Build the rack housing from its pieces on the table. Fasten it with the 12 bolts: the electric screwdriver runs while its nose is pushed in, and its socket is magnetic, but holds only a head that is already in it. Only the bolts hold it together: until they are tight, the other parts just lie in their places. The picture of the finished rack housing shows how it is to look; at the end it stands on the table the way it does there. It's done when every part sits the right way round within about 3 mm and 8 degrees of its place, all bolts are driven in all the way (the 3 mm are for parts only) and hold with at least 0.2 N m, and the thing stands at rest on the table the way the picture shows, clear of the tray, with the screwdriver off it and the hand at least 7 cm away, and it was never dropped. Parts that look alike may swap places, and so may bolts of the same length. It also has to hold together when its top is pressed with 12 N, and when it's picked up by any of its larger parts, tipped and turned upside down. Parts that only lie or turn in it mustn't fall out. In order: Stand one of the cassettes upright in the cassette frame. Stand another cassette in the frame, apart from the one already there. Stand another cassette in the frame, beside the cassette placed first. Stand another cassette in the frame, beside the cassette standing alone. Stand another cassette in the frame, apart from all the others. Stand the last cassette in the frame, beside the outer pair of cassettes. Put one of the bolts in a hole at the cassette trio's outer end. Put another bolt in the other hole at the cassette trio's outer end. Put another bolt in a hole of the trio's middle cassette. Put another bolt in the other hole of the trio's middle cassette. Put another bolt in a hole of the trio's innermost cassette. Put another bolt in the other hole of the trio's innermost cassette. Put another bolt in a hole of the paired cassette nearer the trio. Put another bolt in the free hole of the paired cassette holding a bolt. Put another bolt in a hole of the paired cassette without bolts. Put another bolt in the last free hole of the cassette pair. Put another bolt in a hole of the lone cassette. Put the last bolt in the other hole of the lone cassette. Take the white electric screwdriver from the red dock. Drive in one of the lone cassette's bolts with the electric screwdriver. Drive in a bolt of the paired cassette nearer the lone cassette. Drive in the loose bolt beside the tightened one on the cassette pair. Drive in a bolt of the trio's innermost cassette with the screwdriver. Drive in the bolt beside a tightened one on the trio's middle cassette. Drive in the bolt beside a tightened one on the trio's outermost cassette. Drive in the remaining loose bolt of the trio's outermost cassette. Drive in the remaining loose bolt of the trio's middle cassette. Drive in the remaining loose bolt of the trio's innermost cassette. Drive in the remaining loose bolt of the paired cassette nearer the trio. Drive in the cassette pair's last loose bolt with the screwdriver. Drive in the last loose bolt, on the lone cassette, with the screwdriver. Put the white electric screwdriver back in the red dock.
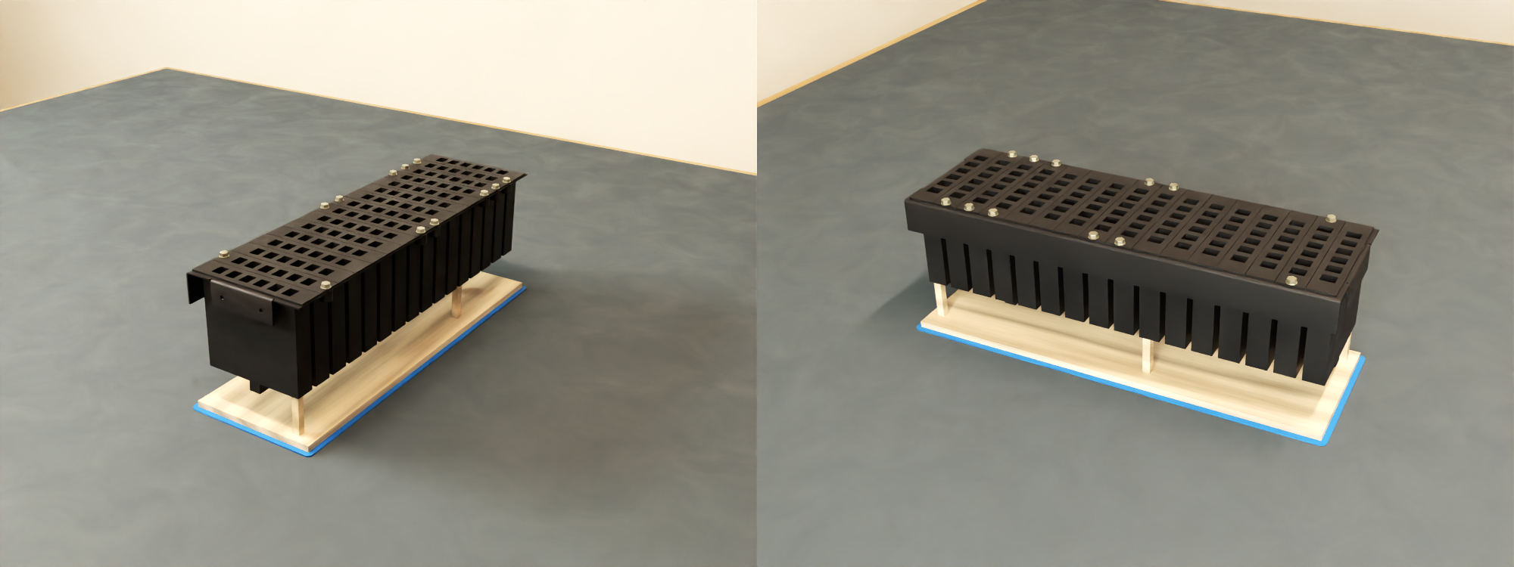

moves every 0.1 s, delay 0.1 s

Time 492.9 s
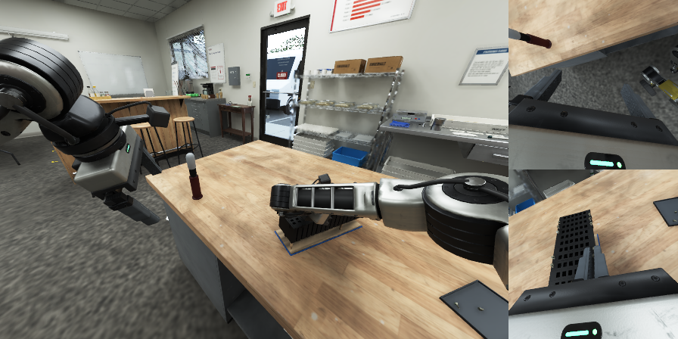C527 R563588354582546534538501408006e566536290 L451549321510591540530536412108e383532282

R500501499
hold
R501501499
hold
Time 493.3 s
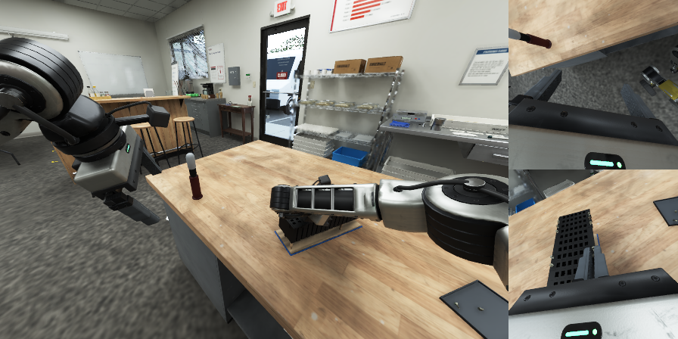C527 R563588354582546534538501408006e567536290 L451549321510591540530536412108e383532282

R501500500
R502500500
R501500501
hold
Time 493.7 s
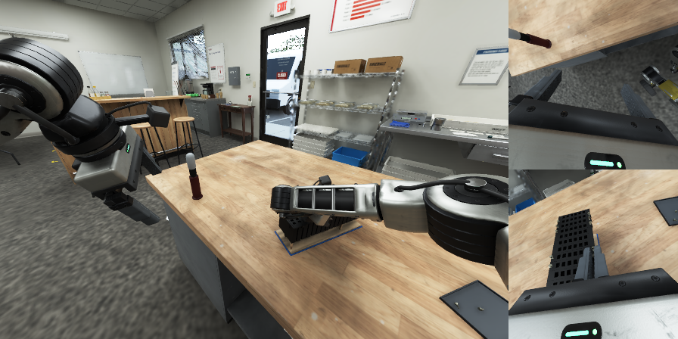C527 R564589354582546534538501408006e567536290 L451549321510591540530536412108e383532282

R500500501
R499500501
hold
R498501500
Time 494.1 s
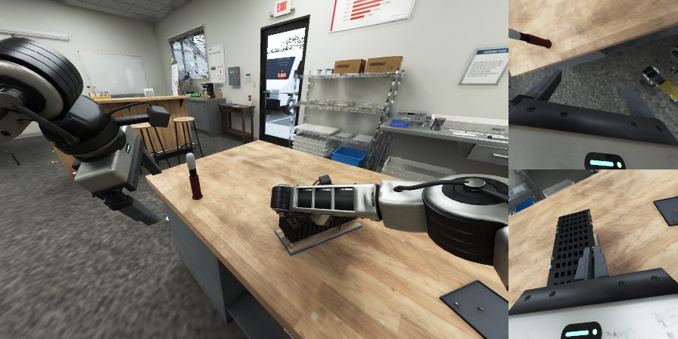C527 R564588354582546534538501408006e566536290 L451549321510591540530536412108e383532282

R499501499
R500501498
hold
R501500499
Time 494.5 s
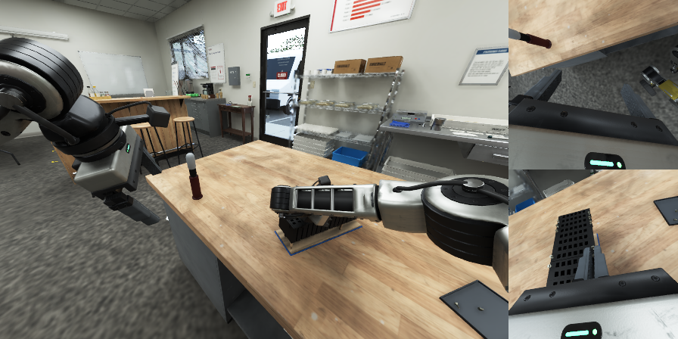C527 R563589354582546534538501408006e567536290 L451549321510591540530536412108e383532282

R502500500
R502501500
R501502501
R500502501
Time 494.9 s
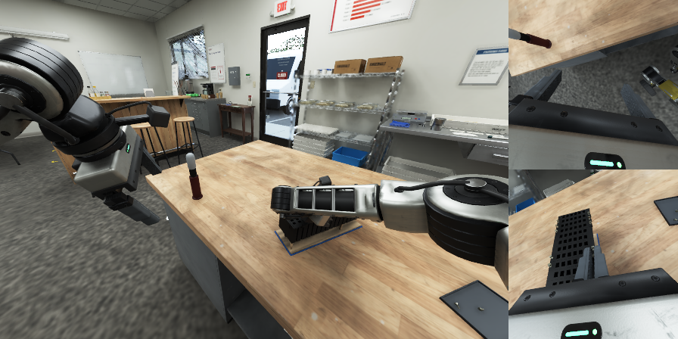C527 R564589354582546535539501408006e567536290 L451549321510591540530536412108e383532282

hold
hold
hold
hold
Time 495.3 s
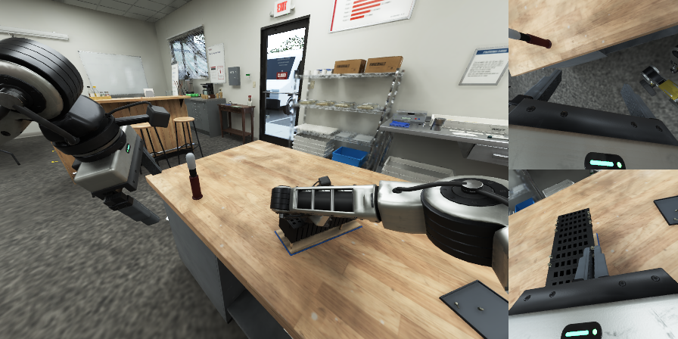C527 R564589354582546534538501408006e566537290 L451549321510591540530536412108e383532282

hold
hold
hold
hold
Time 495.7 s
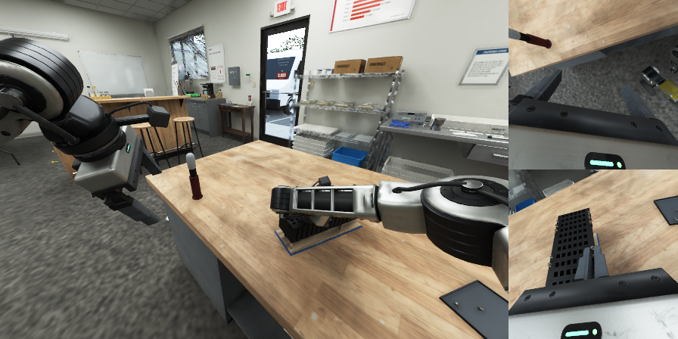C527 R564589354582546534538501408006e566537290 L451549321510591540530536412108e383532282

hold
hold
hold
hold
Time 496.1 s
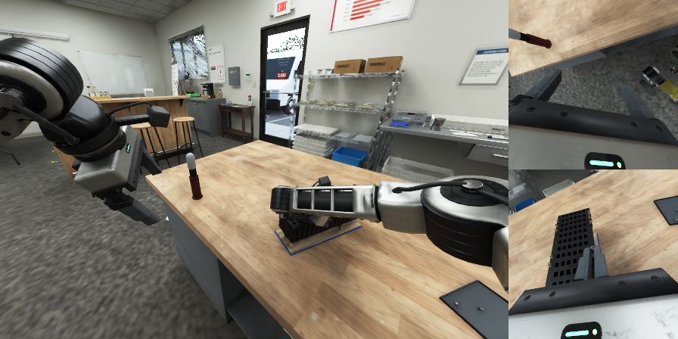C527 R564589354582546534538501408006e566537290 L451549321510591540530536412108e383532282

hold
hold
R500500500500500500514
R500500500500500500508
hold
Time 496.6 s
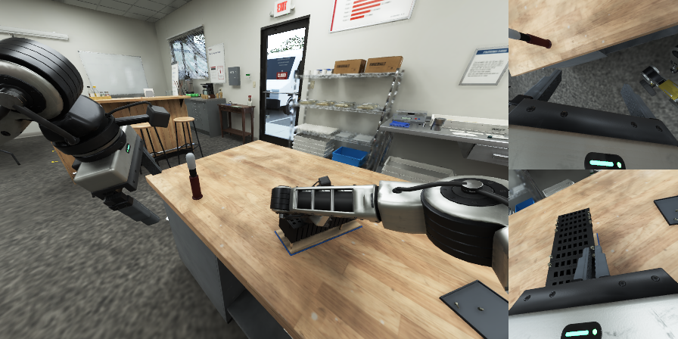C527 R564589354582546534538501408020e566537290 L451549321510591540530536412108e383532282

hold
hold
R499498499
R499496498499500500500
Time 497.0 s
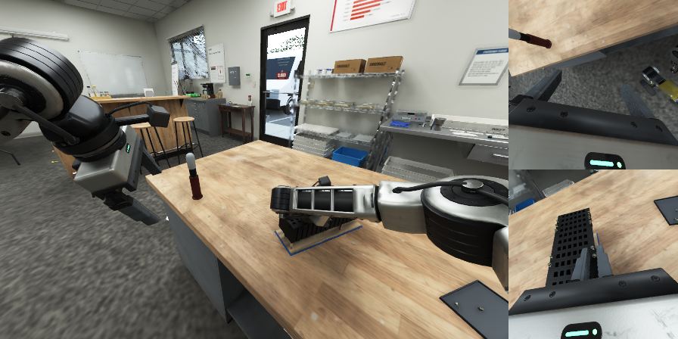C527 R564589354582546534538501408014e566537290 L451549321510591540530536412108e383532282

R499493497497499500500
R501493494493498500504
R504495491487496500500
R510499488480494500500
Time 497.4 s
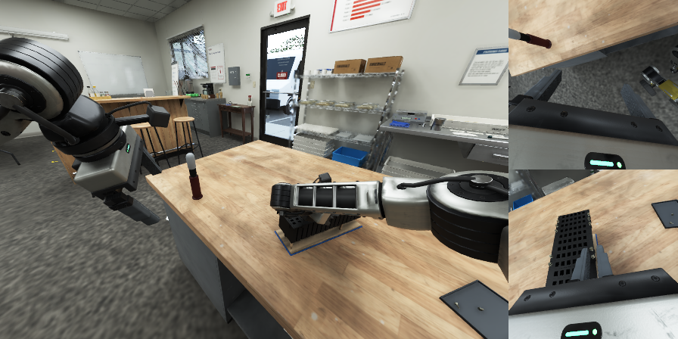C527 R563587353581548533540496408018e568534290 L451549321510591540530536412108e383532282

R516502485474491501500
R521506482470489502500
R524509481468487502500
R526510480467485503503
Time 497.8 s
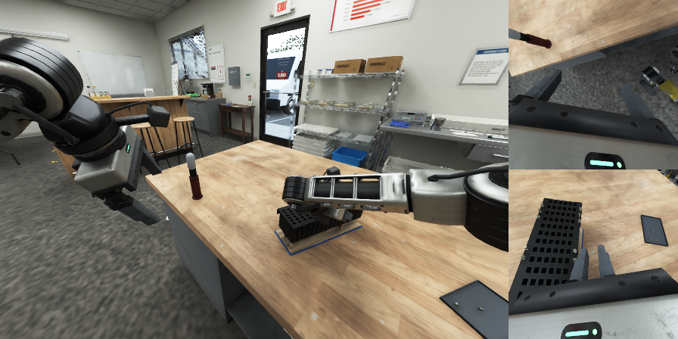C527 R569588347577559524551466421018e576530288 L451549321510591540530536412108e383532282

R526510479467483505500
R527510478468481507500e530491485
R527511478470480508500
R528511478471479509500
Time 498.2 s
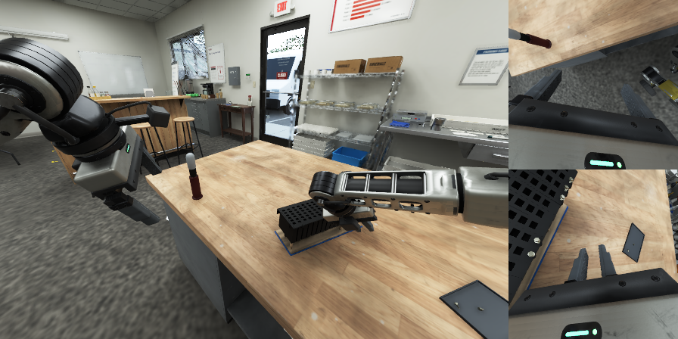C527 R580592338568573511570441460021e588527282 L451549321510591540530536412108e383532282

R528511479473477510500
R529512479475475512503
R529512479476474513500
R529512479478473513500
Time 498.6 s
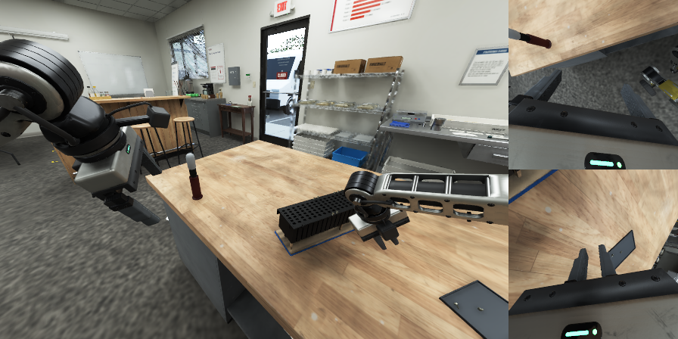C527 R592597329554584501584446509024e602527273 L451550321510591540530536412108e383532282

R528512479481471514500
R528512478483470515500
R529511478485469515500
R530510478488468514500
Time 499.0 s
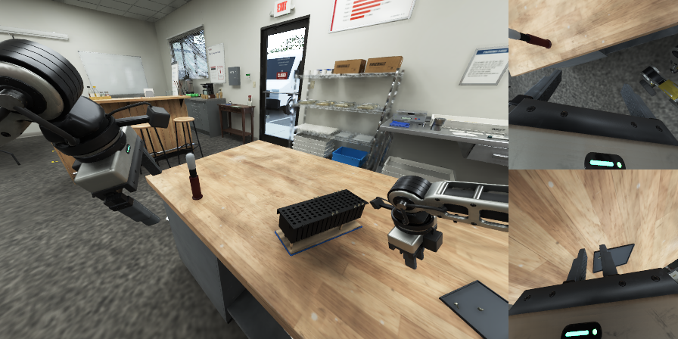C527 R604602320537593494578472556024e614528261 L451550321510591540530536412108e383532282

R531510478491467514500
R532511478494466514500
R532511479496466514500
R529511481498469512500
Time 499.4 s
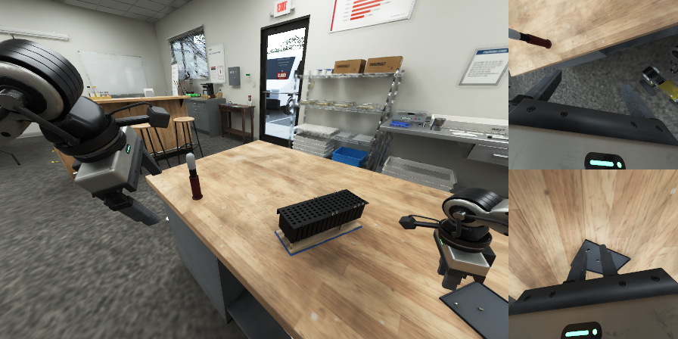C527 R617607311519598495546496589024e623532246 L451550321510591540530536412108e383532282

R524511484499473509500
R518511487500478507500
R513509491501484505500e503501488
R508506494501491503500
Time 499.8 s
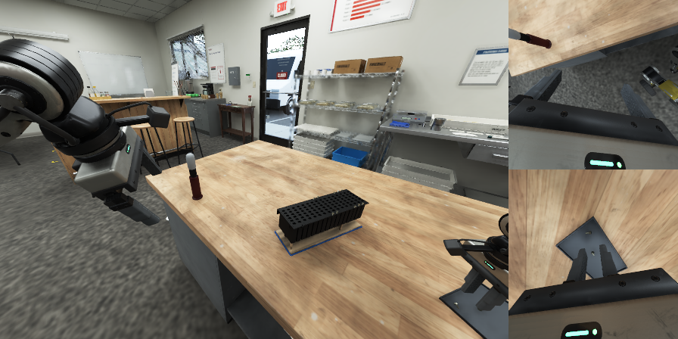C527 R627611304506600498508501600024e627535235 L451550321510591540530536412108e383532282

R503504497500496501500
R501503499
hold
hold
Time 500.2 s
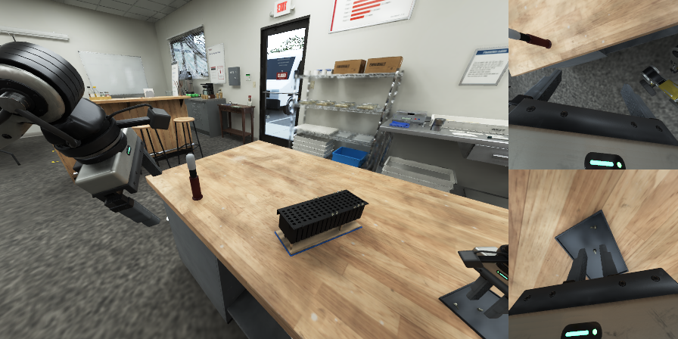C527 R629614302503600499499501600024e627535234 L451550321510591540530536412108e383532282

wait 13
R500500500500500500497
R500501500500500500507
R500503500500500500490
R500504500500501500495
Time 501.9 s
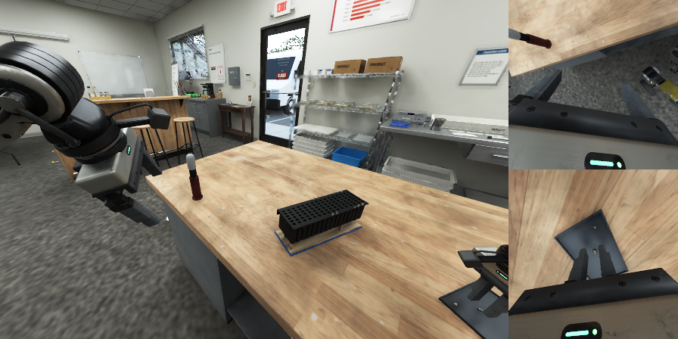C527 R629614302503600499499501600021e627535234 L451550321510591540530536412108e383532282

R500505500
R500506500500501500496
R500507500
R500507500
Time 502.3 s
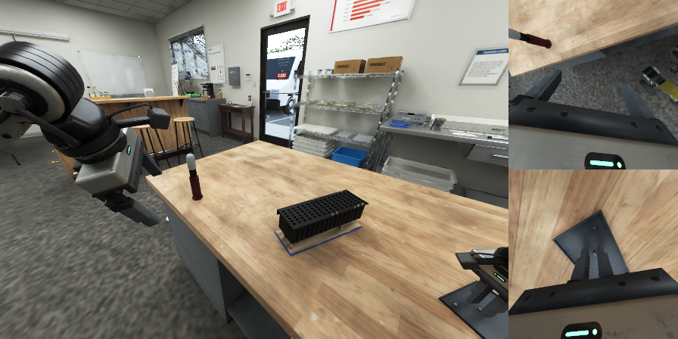C527 R629616302503600499501501600012e627536234 L451550321510591540530536412108e383532282

R501506500
R501505500
hold
R500501500
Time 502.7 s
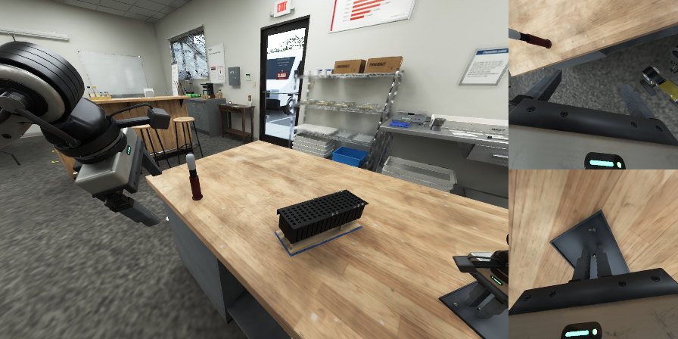C527 R630619302503600499501501600012e627537235 L451550321510591540530536412108e383532282

R500501500500500500488
hold
hold
hold
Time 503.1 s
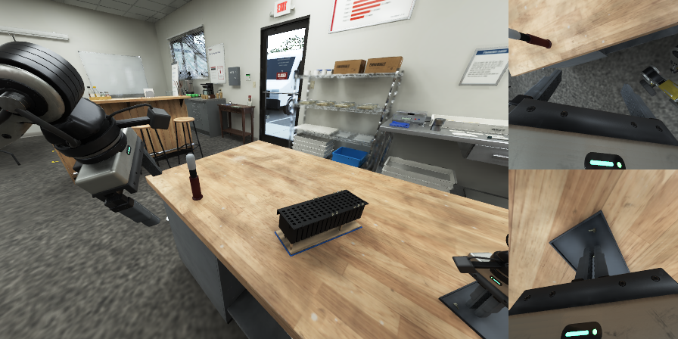C527 R630619302503600499501501600006e627537235 L451550321510591540530536412108e383532282

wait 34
R500500500
R499497500
R498491501500502499500
R496484503501506497500
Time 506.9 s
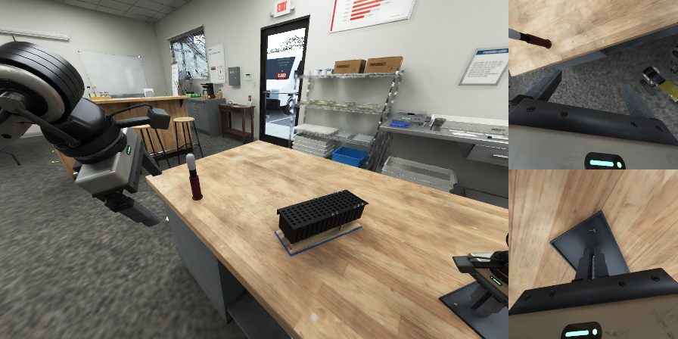C527 R629619302503600499501501600006e627537235 L451550321510591540530536412108e383532282

R491477506502510495500
R485471510502514493500
R479466514503518491500
R472465517505521489500
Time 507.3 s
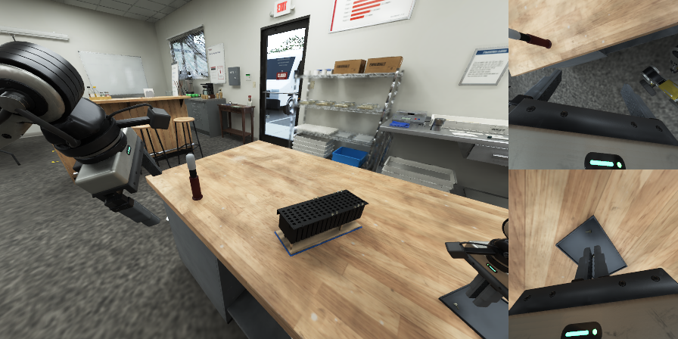C527 R626609305510599501514498599006e627534235 L451550321510591540530536412108e383532282

R467467520507523488500e491482524
R464471523509524488500
R461474525511523490500
R458478526513521491500
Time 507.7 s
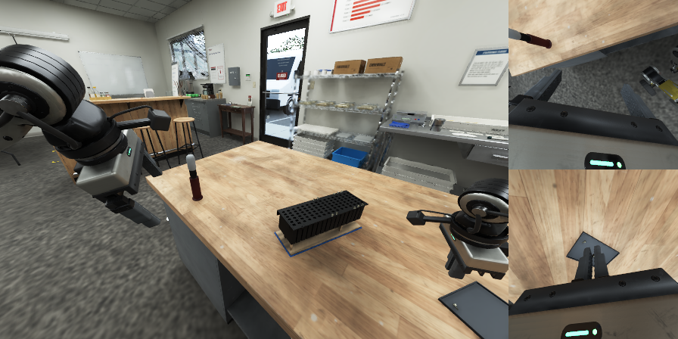C527 R613596313528596504544484589006e623528245 L451551321510591541530536412108e383533281

R457480527515520492500e476487536
R456483528517519493500
R455487528518518495500
R453490528519517496500
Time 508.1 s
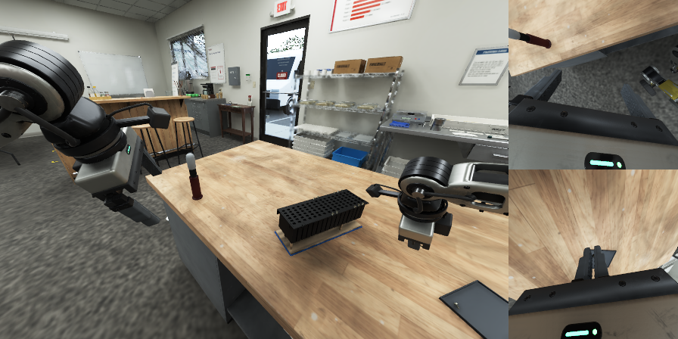C527 R595586324542590513564461566006e614521259 L451550321510591540530536412108e383532282

R452493529520517498500
R451494530521516499500
R451496530523515501500
R451497529524515502500e459503527
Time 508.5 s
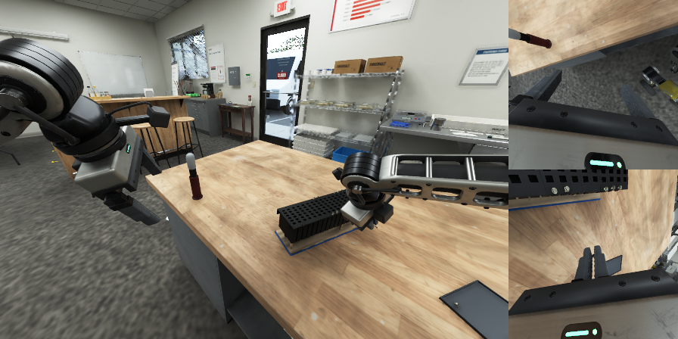C527 R575583336550582526575443535006e599521274 L451549321510591540530536412108e383532282

R452499529526515504500
R452500530528514506500
R454501529529513509500
R456502528530512512500
